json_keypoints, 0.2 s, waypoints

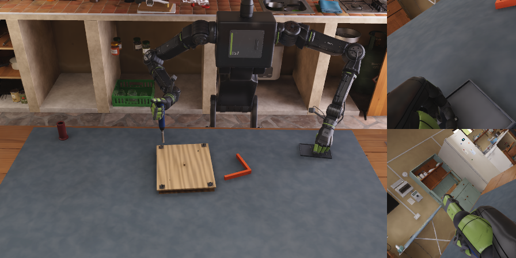R 446 -379 252, 94 34 -3, 34 -93 13, 0, tips 65 95 80, 22 44 70, 5 43 72, -11 40 73, -29 44 71. L 381 339 -2, -3 -20 -98, -94 34 -4, 0, tips 18 -39 106, 19 -52 108, 7 -44 70, -10 -41 63, -21 -39 57. Base. Camera 1916 -252 1201, -82 0 -57, 0 100 1
{"right": {"points": [332.8, -420.2, 255.9, 442.1, -370.0, 250.7, 449.0, -388.7, 253.3], "thumb": [64.9, 95.3, 80.0], "index": [22.3, 44.2, 70.1], "middle": [5.0, 42.8, 72.3], "ring": [-11.2, 40.4, 72.8], "little": [-28.9, 44.3, 70.9]}, "left": {"points": [384.7, 363.3, 115.5, 371.3, 342.2, -2.3, 390.1, 335.4, -1.6], "thumb": [17.8, -39.2, 105.5], "index": [19.1, -52.3, 107.6], "middle": [6.8, -43.5, 69.8], "ring": [-9.8, -40.8, 62.5], "little": [-21.3, -39.4, 56.7]}, "base": [0.0, 0.0, 0.000]}

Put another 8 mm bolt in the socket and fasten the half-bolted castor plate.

{"right": {"points": [332.8, -419.9, 255.8, 442.2, -369.7, 250.4, 449.0, -388.4, 252.9], "thumb": [64.4, 95.4, 79.3], "index": [22.3, 44.4, 67.0], "middle": [5.0, 43.3, 67.6], "ring": [-11.5, 41.4, 68.2], "little": [-28.9, 43.9, 68.8]}, "left": {"points": [383.7, 364.2, 119.3, 370.9, 342.0, 1.7, 389.7, 335.4, 2.6], "thumb": [17.8, -40.0, 105.6], "index": [19.2, -51.1, 106.9], "middle": [6.8, -43.5, 69.5], "ring": [-9.8, -41.3, 62.2], "little": [-21.0, -39.3, 57.0]}, "base": [-0.2, 0.9, 0.000]}
